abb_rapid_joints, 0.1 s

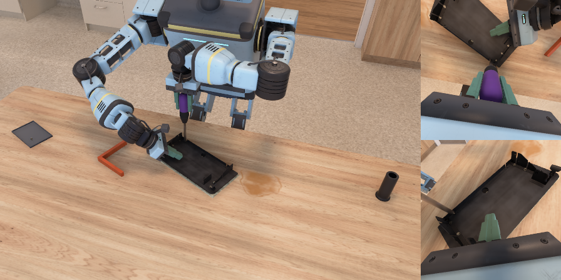R joints 94 30 -90 89 -64 60 -76, 438 -13 34, -36 63 -69, 87 50 0, 0. L joints 121 10 -88 116 -86 90 -74, 340 -24 185, -1 0 -100, 0 -100 0, 34. Torso joints 396. Base. Camera 1341 382 942, -73 -22 -65, -30 95 1
T_ROB_R: MoveAbsJ [94.4,30.0,-89.9,89.3,-64.4,59.6,-76.3], vmax, fine, tool0;
T_ROB_R: g_MoveTo 0.0;
T_ROB_L: MoveAbsJ [120.9,10.0,-88.2,116.1,-85.6,90.2,-73.8], vmax, fine, tool0;
T_ROB_L: g_MoveTo 34.4;
Set_torso [396.1];
Set_base [0.0,0.0,0.0];

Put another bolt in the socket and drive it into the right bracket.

T_ROB_L: MoveAbsJ [121.0,9.9,-88.2,116.2,-85.6,90.2,-73.5], vmax, fine, tool0;
T_ROB_L: g_MoveTo 25.3;
